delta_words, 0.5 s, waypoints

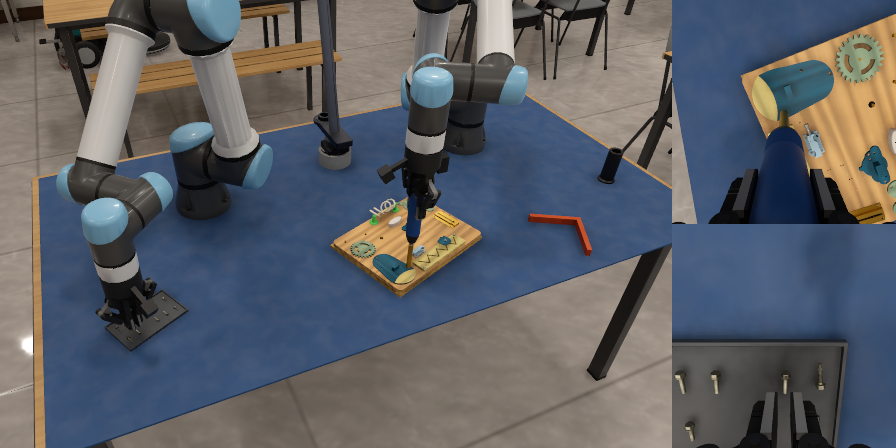R -418 883 779, -6 100 5, -64 0 -76, 8. L 178 717 957, 0 100 0, -36 0 93, 32. Camera 925, 0 63 78, 100 -1 0

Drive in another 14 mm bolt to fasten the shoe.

R down 11 near 1 tipaway 0 open 1 L down 6 away 1 tipaway 0 close 32
